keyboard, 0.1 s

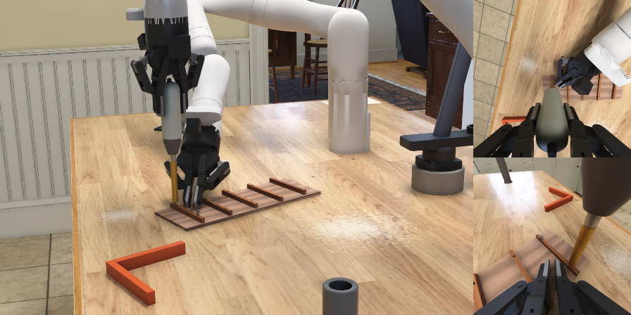R -93 420 1259, -10 57 -82, -99 0 12, 8. L -124 239 1241, 0 100 1, 84 0 54, 36. Camera 450, -1 27 96, 100 3 0

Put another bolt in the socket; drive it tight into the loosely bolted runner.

L> d1 w2 x10
